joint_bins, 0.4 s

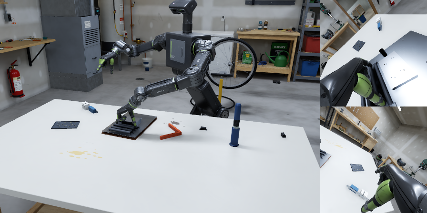R joints 44 62 -37 122 45 -61 37, 520 -239 1018, 33 9 -94, 91 24 34, 72, tips 15 -12 123, 15 106 123, 6 43 75, -10 40 66, -21 39 59. L joints 70 37 -90 69 100 -39 -34, 581 165 804, 0 -1 -100, -58 82 0, 72, tips 15 12 123, 15 -106 124, 6 -44 75, -10 -41 66, -21 -39 60. Torso joints 424. Base. Camera 1229 1495 1476, -52 -78 -36, -83 55 0

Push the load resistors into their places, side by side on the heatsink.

128 128 128 128 128 128 128 192 128 128 128 128 128 128 128 128 128 128 128 128 128 128 128 129 126 122 122 136 132 121 191 128 128 128 128 128 128 128 128 128 128 128 128 128 128 128 128 128 128 128
